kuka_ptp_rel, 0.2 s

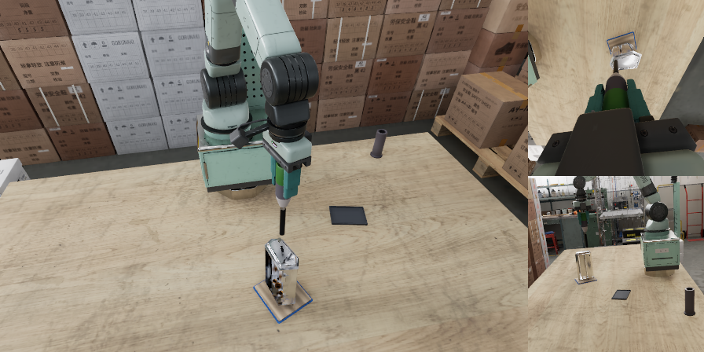R joints -9 17 2 104 -1 59 -96, 433 55 361, 0 0 -100, 95 31 0, 35. Camera 904 -67 800, -75 13 -65, 18 98 -1

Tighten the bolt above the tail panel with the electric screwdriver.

PTP_REL {A1 0.35, A2 0.43, A3 -0.09, A4 0.43, A5 0.01, A6 -0.86, A7 -0.44}
GRIP(25.4)
